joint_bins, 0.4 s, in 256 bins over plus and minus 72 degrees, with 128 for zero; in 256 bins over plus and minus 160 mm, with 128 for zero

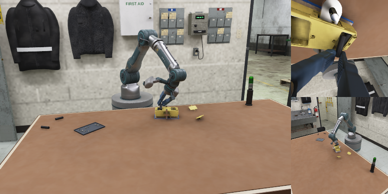R joints -53 37 91 -5 87 -149, 323 348 83, -28 -52 -81, 45 -81 37, 11. Torso joints 17. Base. Camera 1696 798 550, -89 -36 -28, -37 93 -2

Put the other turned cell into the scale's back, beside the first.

128 129 128 128 127 128 17 128 128 128 128
